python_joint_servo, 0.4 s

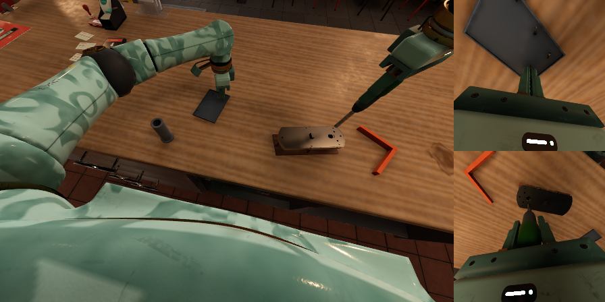R joints 135 49 -117 106 140 -99 42, 499 -253 226, 0 0 -100, -63 78 0, 35. L joints 85 19 -81 65 105 -103 8, 613 136 22, 0 0 -100, 94 35 0, 2. Torso joints 234. Base. Camera 171 13 484, 40 9 -91, 23 -97 0
right.servo_j([2.352, 0.855, -2.042, 1.851, 2.440, -1.735, 0.739])
right.gripper.move(0.035)
left.servo_j([1.477, 0.339, -1.413, 1.135, 1.841, -1.801, 0.136])
left.gripper.move(0.002)
torso.move(0.234)
base.move(0.000, 0.000, 0.000)

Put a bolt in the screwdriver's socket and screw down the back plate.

right.servo_j([2.354, 0.854, -2.042, 1.851, 2.441, -1.736, 0.740])
right.gripper.move(0.025)
left.servo_j([1.540, 0.348, -1.453, 1.274, 1.822, -1.880, 0.220])
left.gripper.move(0.000)
